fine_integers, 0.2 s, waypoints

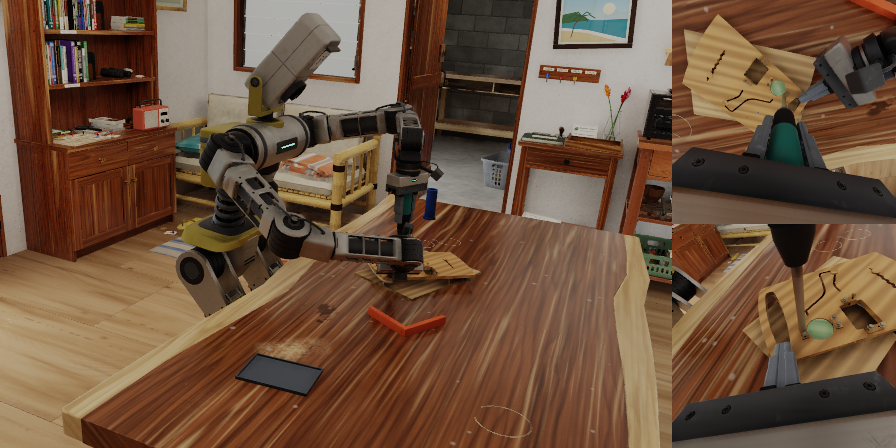R 444 -15 46, -41 70 -58, 86 51 0, 0. L 449 36 186, 1 -1 -100, -43 -90 0, 32. Base. Camera 888 -1469 669, -37 88 -31, 91 41 6
44406,-1507,4584,-11127,-19554,-5783,0,44933,3586,18600,30603,-6861,185,3202,0,0,0

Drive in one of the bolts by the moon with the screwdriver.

44433,-1498,4486,-11144,-19567,-5773,0,44937,3579,18401,30649,-6862,122,0,-7,0,0
